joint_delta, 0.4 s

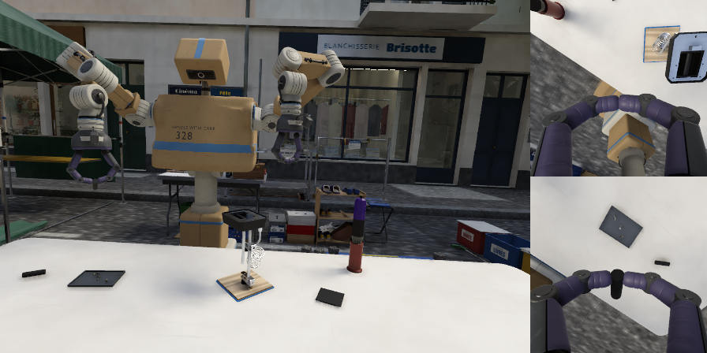R joints 123 17 -128 91 -57 27 -143, 451 -193 263, 6 6 -100, 60 -80 -1, 9, tips 0 -14 130, 0 11 130. L joints 142 44 -129 114 -76 31 -79, 350 339 333, 0 0 -100, 63 -78 0, 0, tips 0 7 129, 0 -6 129. Torso joints 538. Base. Camera 1157 299 409, -99 -3 -14, -4 100 4

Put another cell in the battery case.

R500499500500500500501491t500504498i500493497 L500501499500500500499500t500496498i500505497 B500512500
